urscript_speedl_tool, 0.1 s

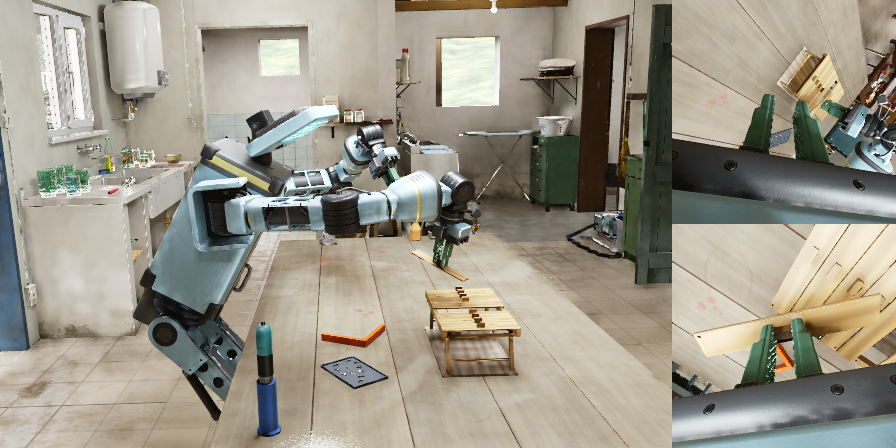R 267 447 1663, -16 96 22, 66 27 -70, 17. L 184 304 2029, 36 77 -53, 43 -64 -63, 20. Base. Camera 1416, -1 20 98, 100 3 0

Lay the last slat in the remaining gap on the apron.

speedl(in_tool([-0.120, 0.155, 0.013, -0.41, -0.07, -1.09]), a=5) # right
rq_move(255) # right
speedl(in_tool([0.000, 0.000, 0.000, 0.00, 0.00, 0.00]), a=5) # left
rq_move(208) # left
set_base([0.000, 0.000, 0.00])
